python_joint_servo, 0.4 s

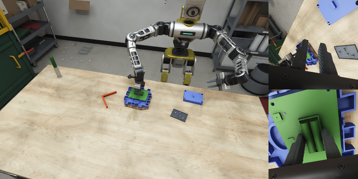R joints 87 50 -113 78 -86 64 124, 498 -333 54, 1 1 -100, -99 12 0, 33. L joints 82 25 -68 42 -65 109 143, 523 155 244, -41 -56 -72, 74 25 -62, 21. Torso joints 405. Base. Camera 1384 -214 983, -69 -12 -71, -17 99 0
right.servo_j([1.525, 0.872, -1.971, 1.358, -1.497, 1.124, 2.165])
right.gripper.move(0.033)
left.servo_j([1.430, 0.429, -1.193, 0.739, -1.137, 1.903, 2.489])
left.gripper.move(0.021)
torso.move(0.405)
base.move(0.000, 0.000, 0.000)

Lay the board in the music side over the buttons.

right.servo_j([1.521, 0.871, -1.971, 1.357, -1.498, 1.120, 2.165])
right.gripper.move(0.052)
